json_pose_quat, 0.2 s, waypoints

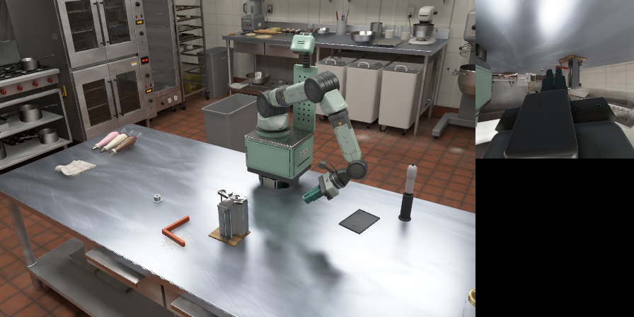R 266 287 120, 35 -70 -62, 81 56 -17, 6. Camera 1507 891 947, -72 -54 -43, -59 81 -4
{"arm": {"position": [0.266, 0.287, 0.120], "rotation": [0.345, 0.386, 0.812, -0.270], "gripper": 0.006}}

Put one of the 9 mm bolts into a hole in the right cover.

{"arm": {"position": [0.276, 0.279, 0.126], "rotation": [0.386, 0.440, 0.772, -0.247], "gripper": 0.000}}
